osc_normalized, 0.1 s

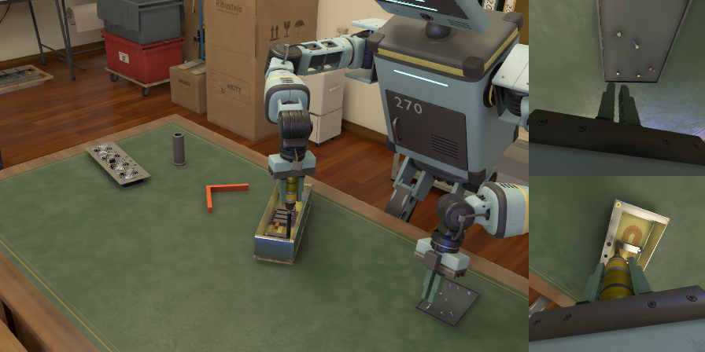R 585 -80 149, 0 0 -100, 89 -46 0, 33. L 539 322 43, 27 3 -96, 12 99 7, 8. Base. Camera 1550 775 918, -62 -62 -48, -71 70 2

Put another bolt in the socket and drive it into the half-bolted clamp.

[-0.002, -0.002, -0.002, 0.000, 0.000, 0.000, 0.99, 0.000, 0.000, 0.000, 0.000, 0.000, 0.000, 0.67, 0.000, 0.000, 0.000]
